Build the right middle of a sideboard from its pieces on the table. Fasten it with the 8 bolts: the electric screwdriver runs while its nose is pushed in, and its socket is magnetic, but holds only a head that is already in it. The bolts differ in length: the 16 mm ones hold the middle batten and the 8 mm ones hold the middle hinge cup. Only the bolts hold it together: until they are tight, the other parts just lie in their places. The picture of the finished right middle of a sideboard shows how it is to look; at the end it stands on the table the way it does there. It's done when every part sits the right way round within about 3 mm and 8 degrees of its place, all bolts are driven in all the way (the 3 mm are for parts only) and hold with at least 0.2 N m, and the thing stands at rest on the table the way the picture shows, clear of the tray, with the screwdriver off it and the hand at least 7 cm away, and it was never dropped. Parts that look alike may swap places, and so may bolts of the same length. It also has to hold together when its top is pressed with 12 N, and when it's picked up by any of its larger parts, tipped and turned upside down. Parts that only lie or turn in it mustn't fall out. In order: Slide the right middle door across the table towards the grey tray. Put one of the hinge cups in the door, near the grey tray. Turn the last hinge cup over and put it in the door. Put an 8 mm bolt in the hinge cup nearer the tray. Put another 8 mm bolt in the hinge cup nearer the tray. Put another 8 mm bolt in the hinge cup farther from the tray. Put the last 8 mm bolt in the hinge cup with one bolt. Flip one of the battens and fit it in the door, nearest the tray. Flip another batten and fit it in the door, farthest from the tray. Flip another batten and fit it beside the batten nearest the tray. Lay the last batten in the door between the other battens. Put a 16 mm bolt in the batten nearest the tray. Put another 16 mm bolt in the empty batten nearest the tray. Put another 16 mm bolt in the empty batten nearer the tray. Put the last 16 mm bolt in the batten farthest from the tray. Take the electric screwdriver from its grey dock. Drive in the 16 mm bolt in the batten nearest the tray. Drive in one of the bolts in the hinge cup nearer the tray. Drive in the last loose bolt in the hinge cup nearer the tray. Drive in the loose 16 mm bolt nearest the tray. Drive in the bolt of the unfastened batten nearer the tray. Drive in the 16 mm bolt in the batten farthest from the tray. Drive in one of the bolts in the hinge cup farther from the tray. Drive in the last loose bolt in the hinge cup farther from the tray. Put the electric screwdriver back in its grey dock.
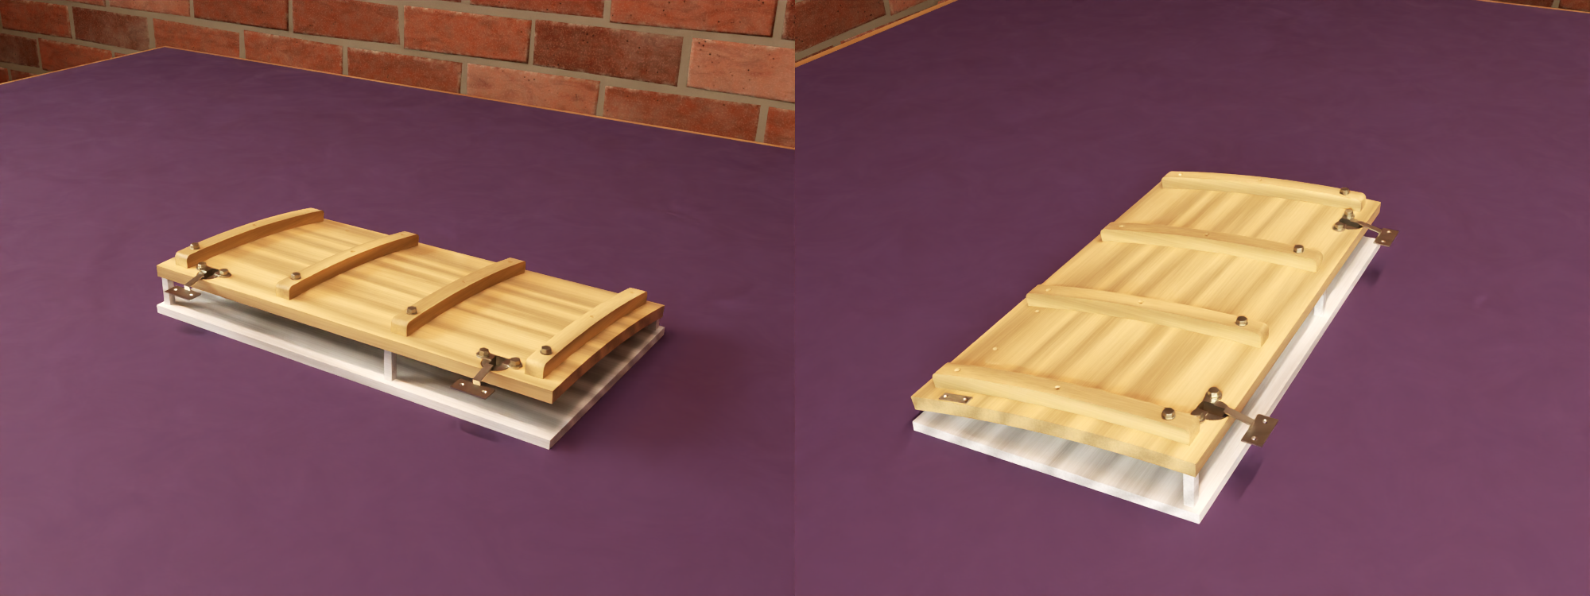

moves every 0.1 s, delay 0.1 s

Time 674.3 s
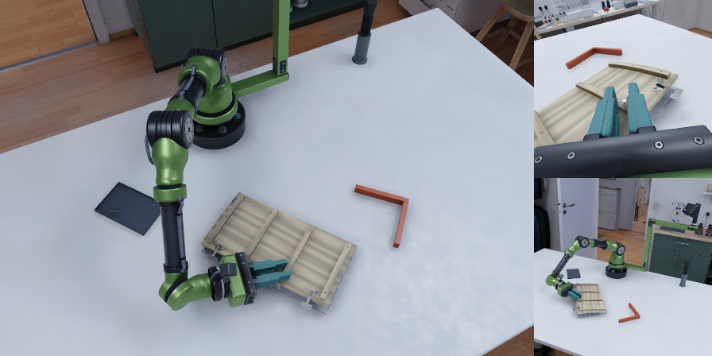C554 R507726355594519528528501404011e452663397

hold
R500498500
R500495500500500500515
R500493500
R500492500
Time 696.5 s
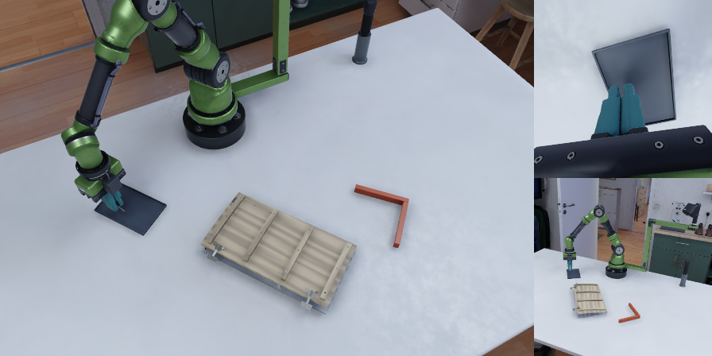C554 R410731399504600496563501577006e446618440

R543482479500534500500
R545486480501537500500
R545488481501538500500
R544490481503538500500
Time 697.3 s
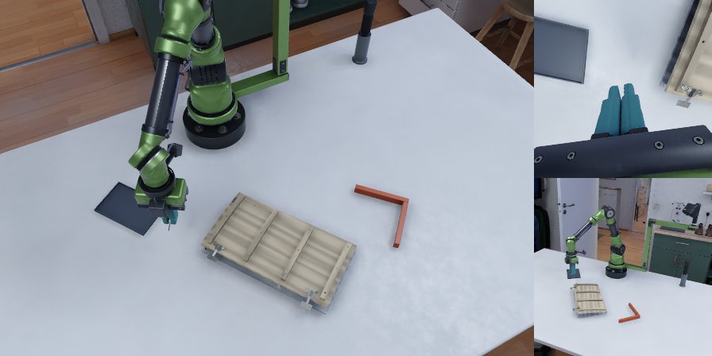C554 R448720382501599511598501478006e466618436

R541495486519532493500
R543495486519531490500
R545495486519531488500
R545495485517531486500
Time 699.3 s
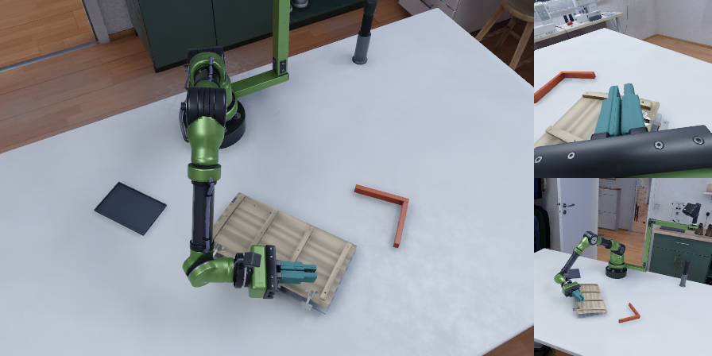C554 R521720350598518503503501400006e469653401

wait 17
R503501498
R506501495
R510501491
R512502489
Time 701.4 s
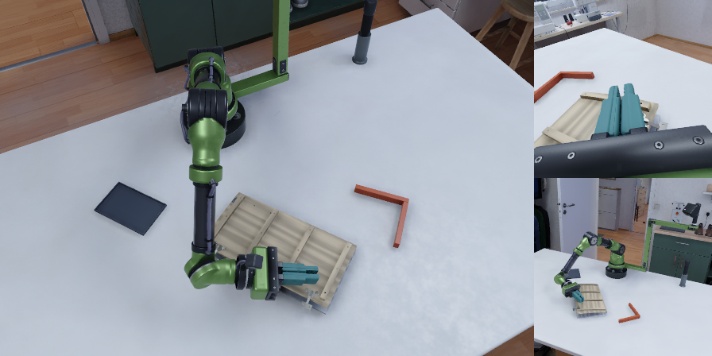C554 R523720348598518503503501400006e471655400

R511503490
R509504491
R506504495
R502503498
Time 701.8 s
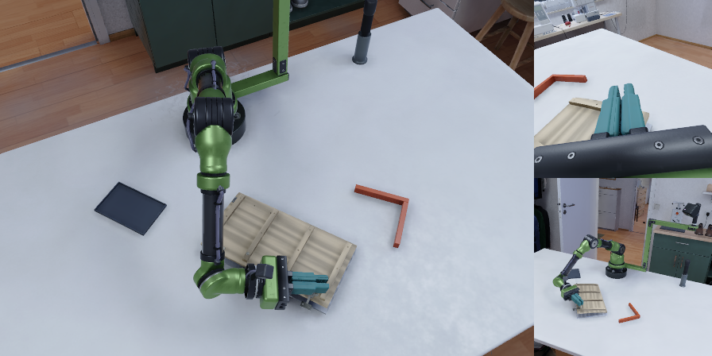C554 R527722344598518503503501400006e473659399

R500502500
hold
hold
hold
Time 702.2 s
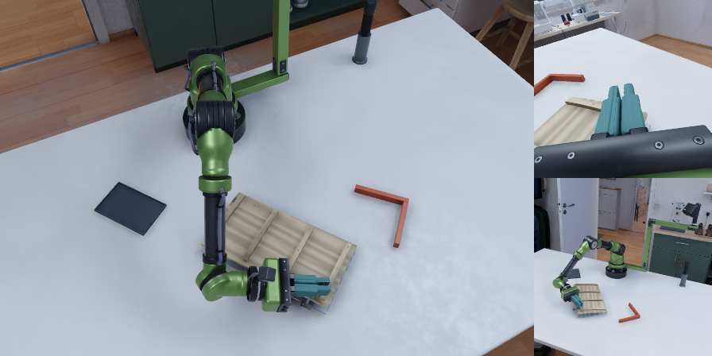C554 R528722344598518503503501400006e473659399

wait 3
R500501500499500500500
hold
R500502500
R500503500
hold
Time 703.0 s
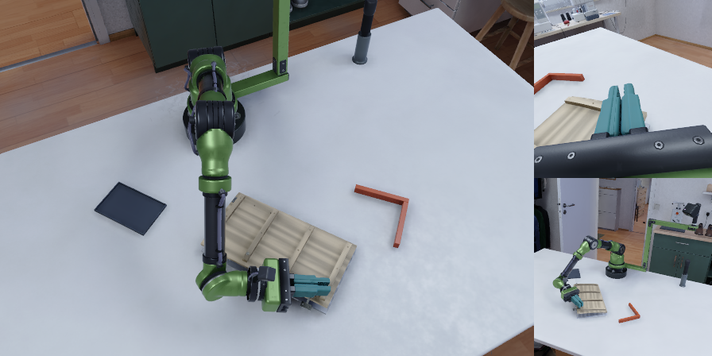C554 R528723344598518503503500400006e473659399

R500501500
hold
hold
hold
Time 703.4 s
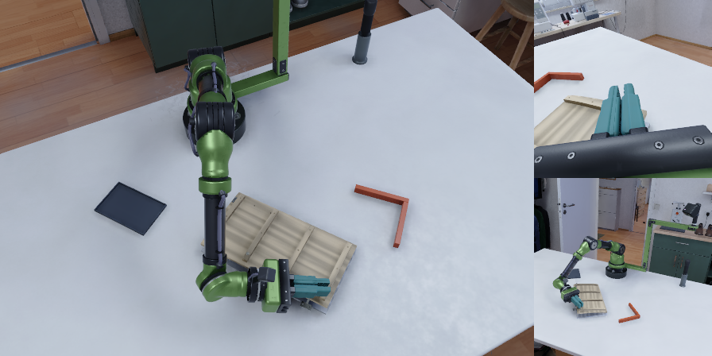C554 R528723344598518503503500400006e473660399

hold
R500502500
R500503500
R500504500
R500504500
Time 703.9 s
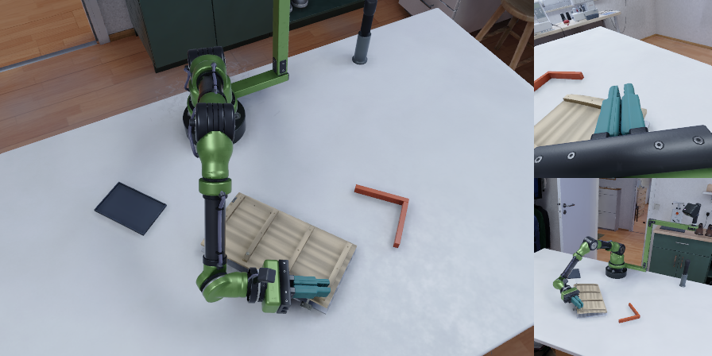C554 R528725344598518503503501400006e473660398

R500503500
hold
R501501500
hold
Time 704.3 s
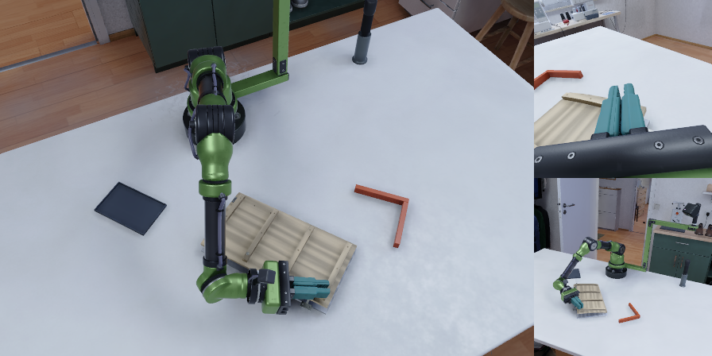C554 R528725344598518503503501400006e473661398

R501501499
hold
R500501499
R499501500
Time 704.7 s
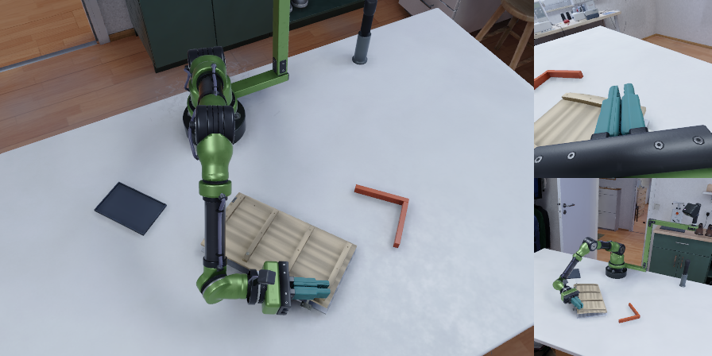C554 R528725344598518503503501400006e473661398

R499501501
R500501501500500501500
R501501501
hold
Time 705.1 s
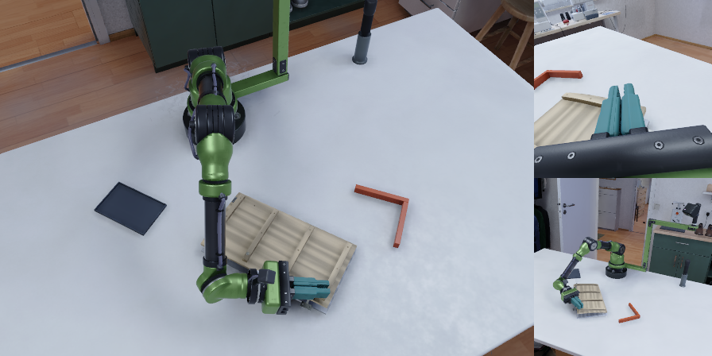C554 R528725344598518503503500400006e473661398

R500501500
hold
hold
hold
hold
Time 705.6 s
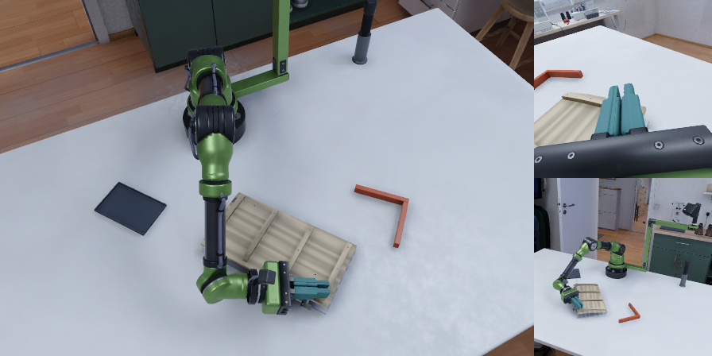C554 R528725344598518503503501400006e473661398

Re470498497
hold
hold
R500500500500500500514
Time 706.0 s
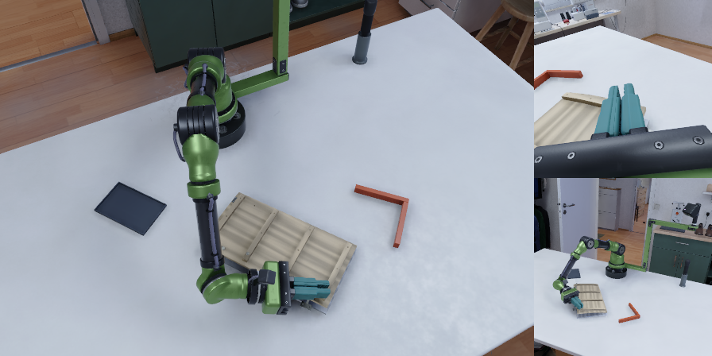C554 R528725344598518503503501400006e465661397

R500500500500500500505
hold
hold
hold
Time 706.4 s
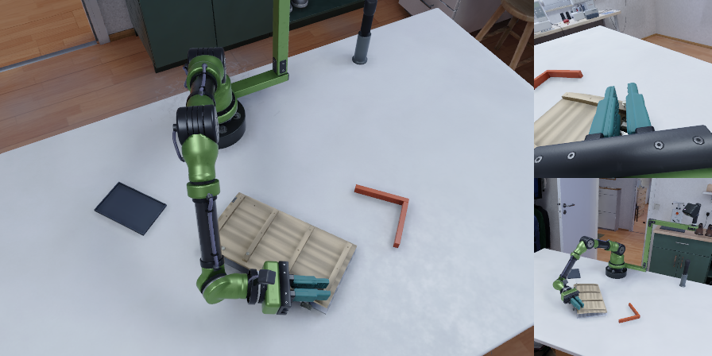C554 R528725344598518503503501400011e465661397

R500500500
R500498500
R500495500
R500493500500500500515
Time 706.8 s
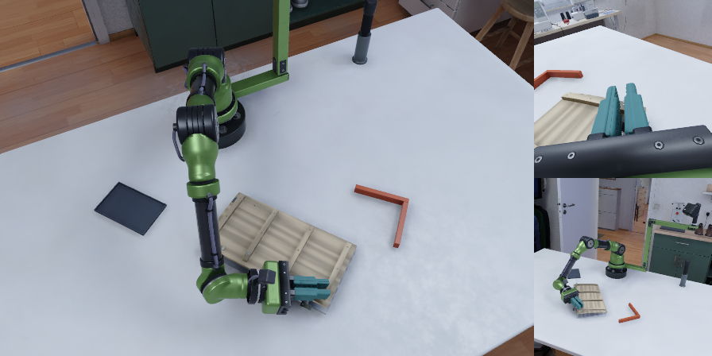C554 R528724344598518503503501400011e465660398

R500493500
R500495500
hold
hold
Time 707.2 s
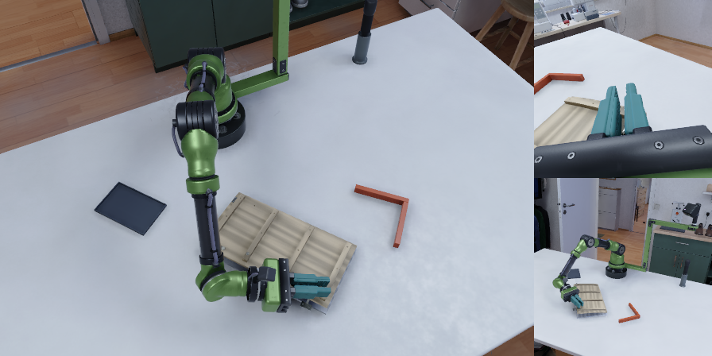C554 R528722344598518503503501400021e465658398

hold
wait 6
Re494499500
hold
hold
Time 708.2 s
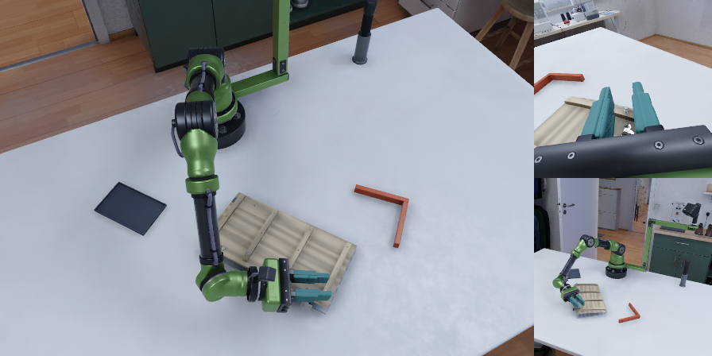C554 R528722344598518503503500400026e463658398

R500500500
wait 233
R500499501
R501495504500500501500
R503491509500500502505
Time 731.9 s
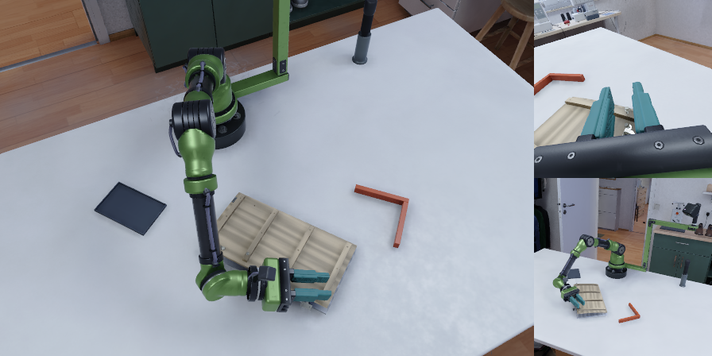C554 R528721344598519503503501400026e464657399

R505485516500499504500
R508480524500497505500
R511477533500494506500
R514475541499491507504
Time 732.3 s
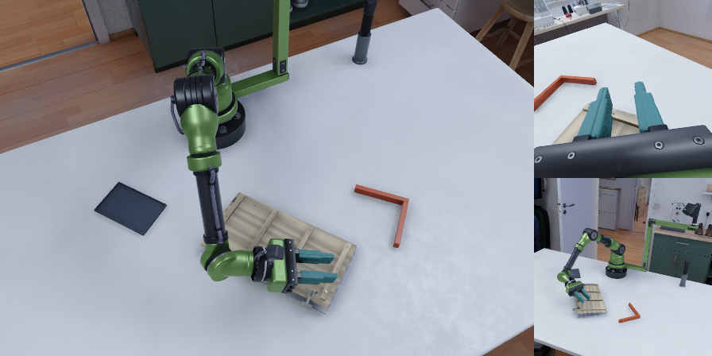C554 R531713355596526507507501400031e466644406

R515477546499488508500
R516480549499486508503
R516483549498484508500
R516486550498483508504
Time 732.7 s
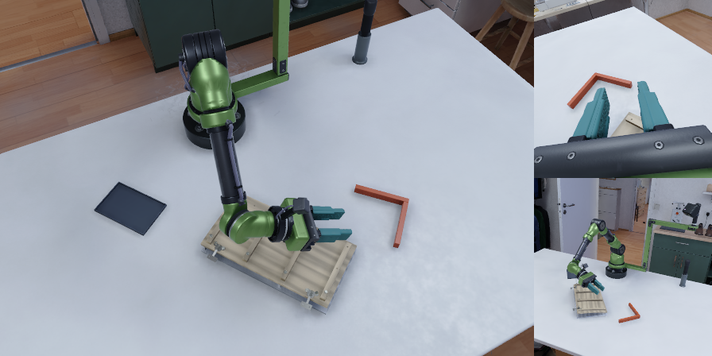C554 R538704376589538525527500404038e471631418

R515487551498483508500
R514488550497483508503
R514489550496483508500
R514490549495484508504
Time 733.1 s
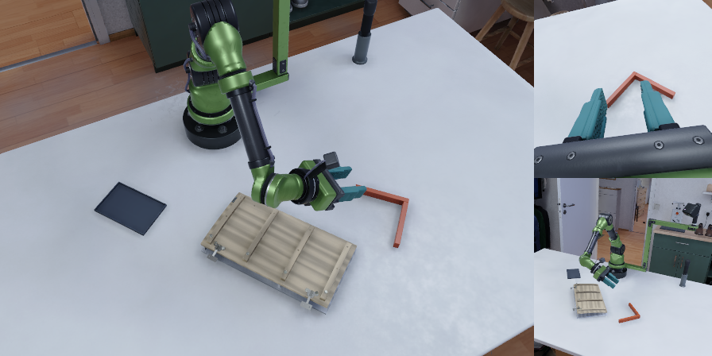C554 R545699398575550544550501413045e475623429

R514490549495484508500
R514489548495483507503
R514490548494483507500
R514491548494483506504
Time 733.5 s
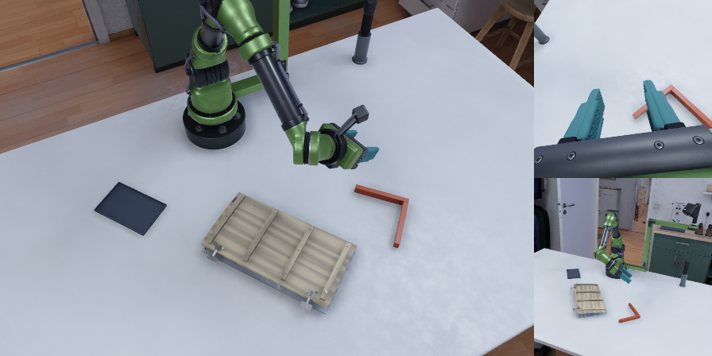C554 R551694420556562555570501428052e478618440

R514492548494483505500
R514492548493484505503
R514491548492484505500
R513491547492484505504
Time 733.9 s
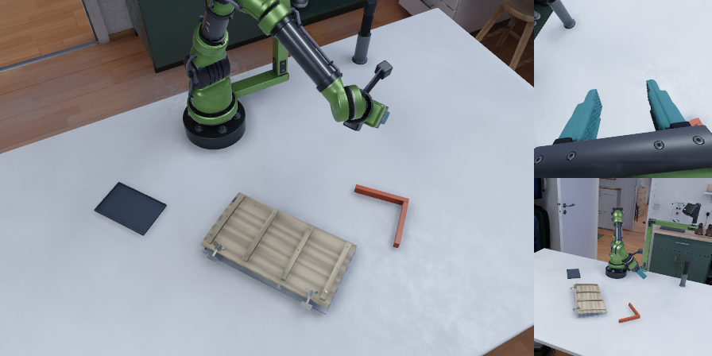C554 R558691441535572559586500448059e481615448

R513493547492484504500
R513494548492483503503
R514493548492483502500
R515493548492484502504
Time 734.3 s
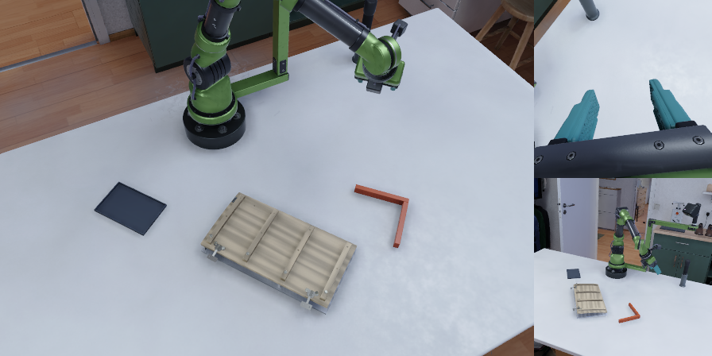C554 R564687463516581556596500472066e485615454

R515494547492484502500
R514495547492484501503
R514496547494484500500
R514497546496484499503
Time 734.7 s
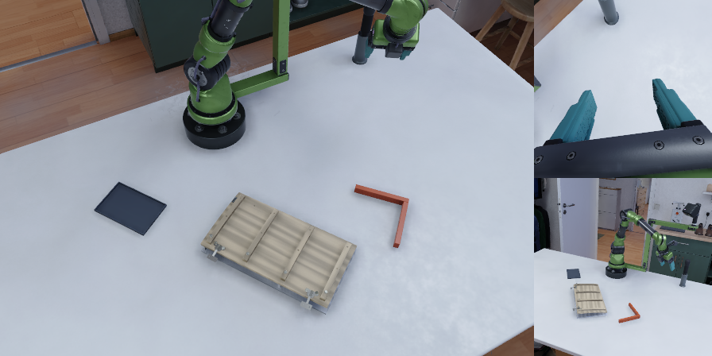C554 R571685484501588548600500497073e494618457

R513499545497485499500
R511501544498486500503
R509503540500488500500
R508505536501490499500
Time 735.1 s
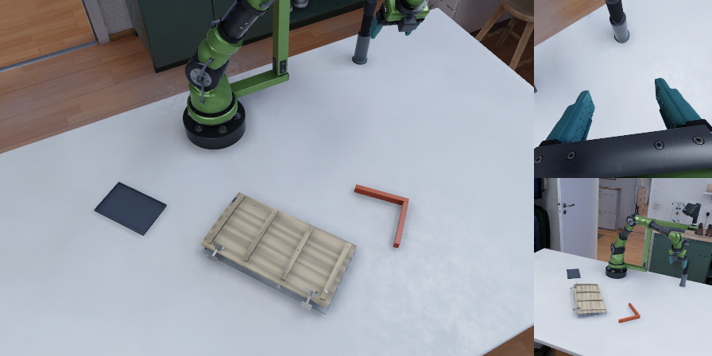C554 R576685503491589544598501518079e506624462

R505506532501492499500
R502506530501494500500
R498505530e509507505
R494504530501499500500
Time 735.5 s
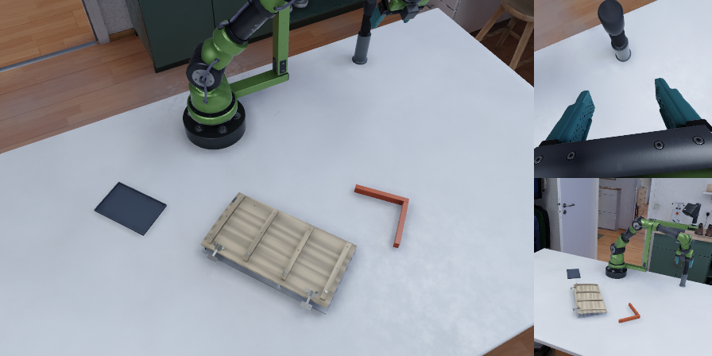C554 R577688517487589544596500528079e512628466

R491504530502500500500e503503501
R489503532503500501500
R491502529e504503502
R493502525502500500500
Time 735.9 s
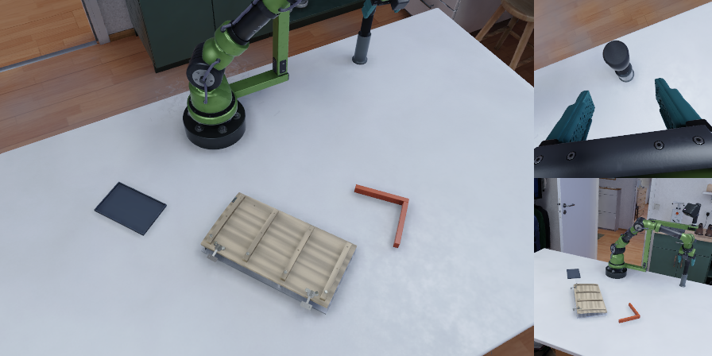C554 R573689531486587547596500528079e513629467

R495502517e504504499
R497501510
R499500504
hold
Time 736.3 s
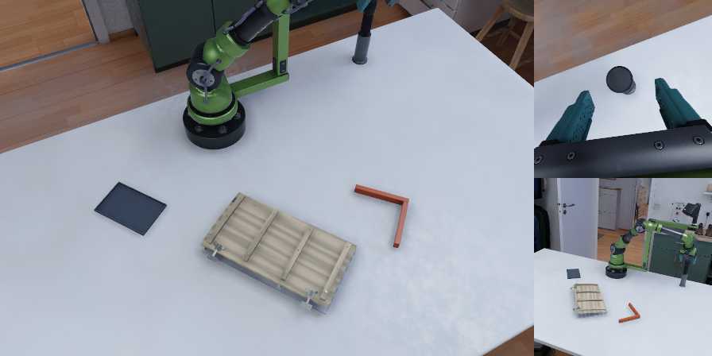C554 R572690536486587548596500528079e514630467

hold
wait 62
R500503501499499500494
R499509504496498499500
R497517507492498498482
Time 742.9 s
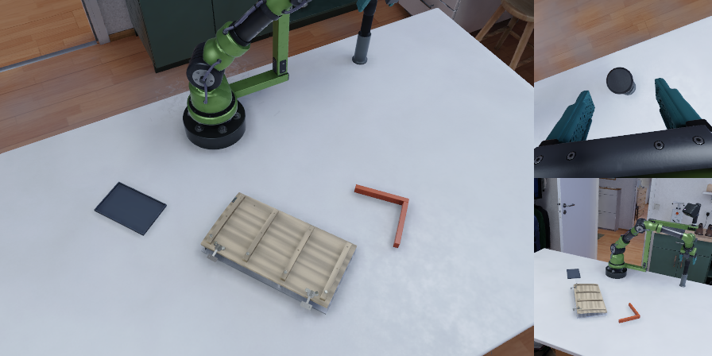C554 R572691536486588546596500529079e515631469

R496524508488497496500
R497526509487497496490
R497524509489498496500
R497519507492499497500
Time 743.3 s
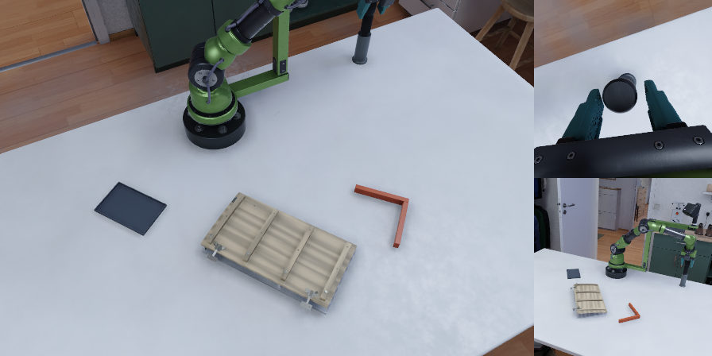C554 R570701540489595530594501533051e517633476

R499512504495500498500
R500507502
hold
R500500500500500500460
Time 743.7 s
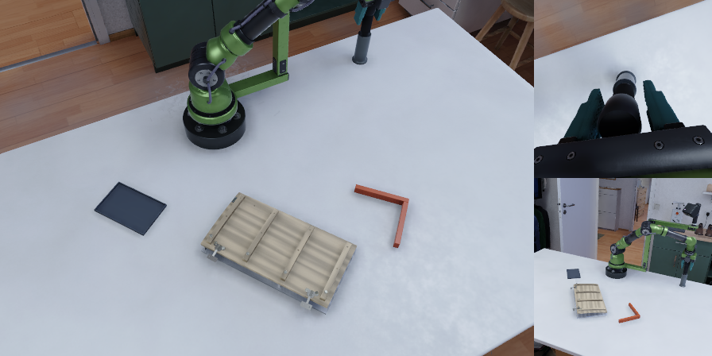C554 R570706542491597524594500533051e519635476

R500500500500500500460
R500500500500500500460
hold
hold
R500500500500500500461
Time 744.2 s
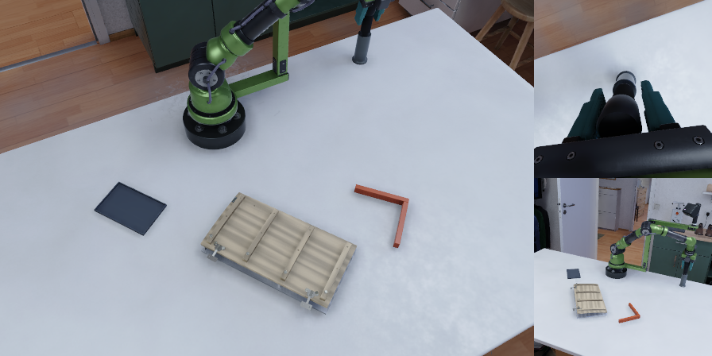C554 R570706542491597524594500533039e519635476

hold
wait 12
R500497499501500500500
R500494498502500501500
R501489496504500501500
